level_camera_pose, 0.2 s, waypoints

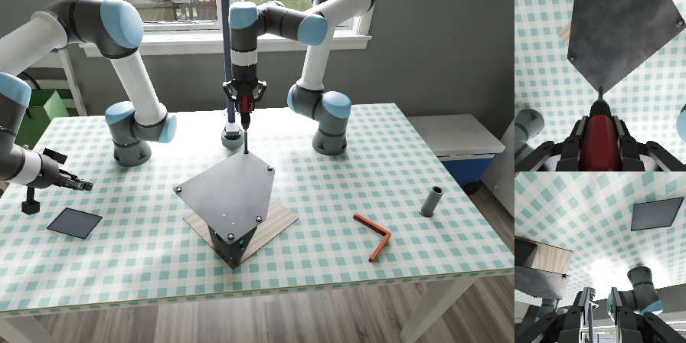R -451 586 597, 23 82 53, -91 -1 41, 29. L -34 546 914, 0 100 0, -100 0 -4, 33. Camera 1638, 1 67 74, 100 -1 0
R387647399523582553409499541029 L491637479500600500400500496033

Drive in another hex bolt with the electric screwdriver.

R387646399 L491637479500600500400500496000
